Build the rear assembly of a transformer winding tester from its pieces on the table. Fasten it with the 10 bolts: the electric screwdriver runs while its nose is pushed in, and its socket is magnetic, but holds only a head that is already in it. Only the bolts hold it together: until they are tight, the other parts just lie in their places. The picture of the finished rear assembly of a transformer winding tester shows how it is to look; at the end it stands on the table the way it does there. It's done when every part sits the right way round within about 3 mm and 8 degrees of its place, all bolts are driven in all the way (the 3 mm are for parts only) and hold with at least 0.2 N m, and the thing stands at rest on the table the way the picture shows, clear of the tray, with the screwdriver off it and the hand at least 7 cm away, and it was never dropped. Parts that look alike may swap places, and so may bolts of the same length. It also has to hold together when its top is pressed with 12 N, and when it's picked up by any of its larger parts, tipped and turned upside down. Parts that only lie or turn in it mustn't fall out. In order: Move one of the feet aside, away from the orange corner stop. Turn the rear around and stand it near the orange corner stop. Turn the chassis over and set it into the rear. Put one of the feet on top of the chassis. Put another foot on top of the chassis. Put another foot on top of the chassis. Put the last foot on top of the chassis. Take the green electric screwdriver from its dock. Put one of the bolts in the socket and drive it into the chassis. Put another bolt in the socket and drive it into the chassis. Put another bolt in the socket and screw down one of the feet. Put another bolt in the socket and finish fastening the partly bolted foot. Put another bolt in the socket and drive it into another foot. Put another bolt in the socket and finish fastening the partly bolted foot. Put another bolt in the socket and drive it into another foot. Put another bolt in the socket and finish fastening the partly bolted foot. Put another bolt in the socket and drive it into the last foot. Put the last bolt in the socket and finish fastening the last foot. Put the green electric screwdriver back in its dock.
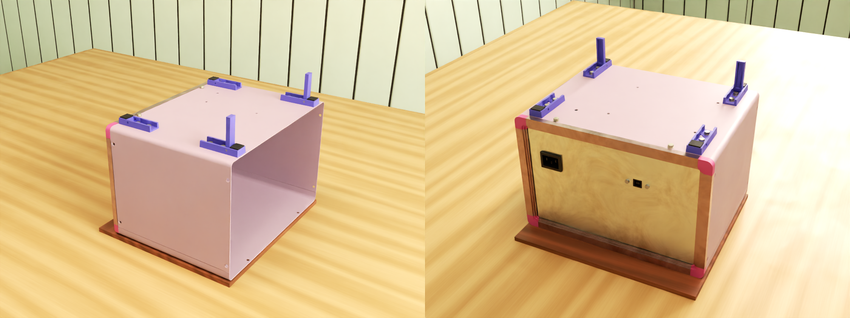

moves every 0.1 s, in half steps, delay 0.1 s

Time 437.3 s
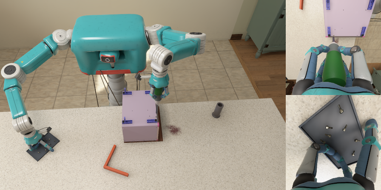C549 R362769396499600501462500408000t500495609i591500613m500506609r410500613e336697461 L522681412500600500427500568029t500523622i521500623m500481622r479500622e565652464

Rt500504497m500492495e501536510 Li460496468m499538470r539496472
Ri494500504r506500504 Li460496468m499538470r539496472
R497504503500500500500t500505497i494500504 Li460496468m499538470r539496472
Li460496468m499538471r539496472
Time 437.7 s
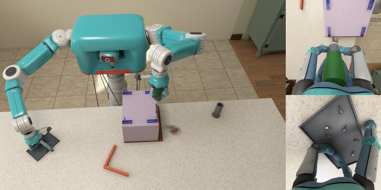C549 R363769396499600500462500408000t500495610i589500614m500506610r412500614e336701462 L522681412500600500427500568029t500523622i521500623m500481622r479500622e565652464

Rr506500504 Li460496468m499538471r539496472
Li460496468m499538470r539496472
Li460496468m499538470r539496472
Li460496468m499538470r539496472
